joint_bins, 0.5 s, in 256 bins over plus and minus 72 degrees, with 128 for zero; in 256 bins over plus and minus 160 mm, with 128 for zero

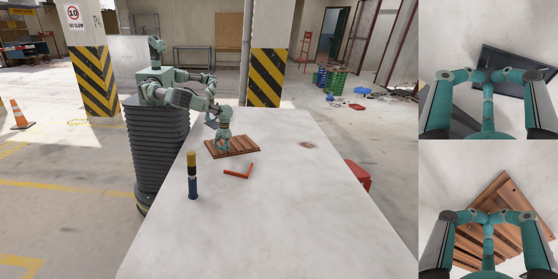R joints 101 46 -123 96 -106 75 74, 506 -299 36, -1 0 -100, -67 74 0, 0, tips 0 -9 132, 7 5 131, -6 4 131. L joints 76 43 -95 129 -140 103 55, 364 168 18, 0 0 -100, 100 -1 0, 12, tips 0 14 133, 12 -7 133, -12 -7 133. Torso joints 296. Base. Camera 585 -1430 702, -13 88 -47, 99 14 0

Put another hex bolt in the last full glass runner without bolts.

127 128 128 128 128 128 128 0 128 128 128 128 127 128 127 128 129 128 128 128 128 128 128 128 21 128 128 128 128 128 128 128 128 128 128 128 128 128
